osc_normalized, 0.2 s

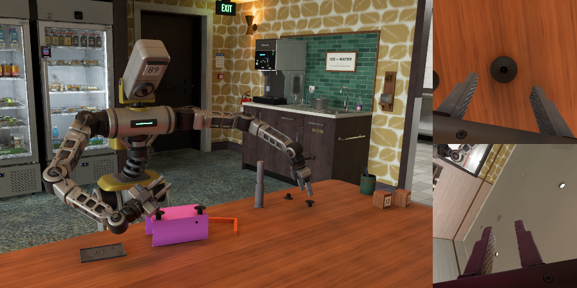R 451 -63 998, -14 87 48, -66 -44 61, 27. L 397 673 840, 9 34 -94, 96 -29 -1, 68. Base. Camera 1692 -629 1411, -83 52 -20, 53 85 2

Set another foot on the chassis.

[0.000, 0.000, 0.000, 0.000, 0.000, 0.000, 0.51, 0.002, 0.033, -0.004, -0.004, -0.019, 0.019, -0.29, 0.000, 0.000, 0.000]
